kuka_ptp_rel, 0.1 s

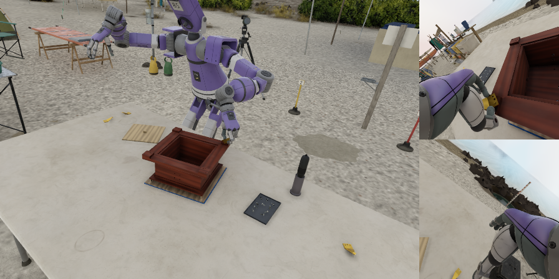R joints 113 50 -53 103 -114 99 -137, 554 -225 400, 0 0 -100, 100 0 0, 96, tips 15 -12 123, 21 106 124, 4 106 125, -13 107 122. L joints 31 76 -9 103 38 -80 78, 458 539 149, 2 3 -100, -50 -86 -3, 14, tips 18 -27 107, 18 -66 109, 6 -45 63, -10 -43 55. Torso joints 425. Base. Camera 1389 1104 763, -71 -51 -49, -61 79 7

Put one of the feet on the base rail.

R: PTP_REL {A1 0.01, A2 -0.05, A3 -0.02, A4 -0.03, A5 -0.02, A6 0.01, A7 0.01}
L: PTP_REL {A1 0.06, A2 -0.12, A3 -0.09, A4 -0.11, A5 -0.10, A6 0.07, A7 -0.05}
L: GRIP(0.0)
